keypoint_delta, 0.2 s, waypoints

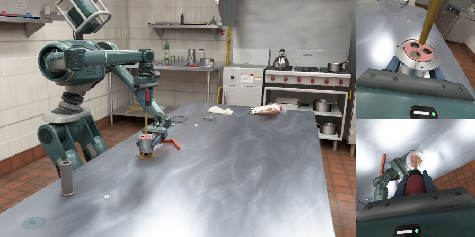R -137 305 1530, 1 100 -1, -63 -1 -78, 35. L -140 493 1526, -38 30 -88, -92 -1 39, 63. Base. Camera 553, 0 24 97, 100 -1 0

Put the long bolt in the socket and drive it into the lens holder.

R500501500478500473522500527 L500500500509500496491500504
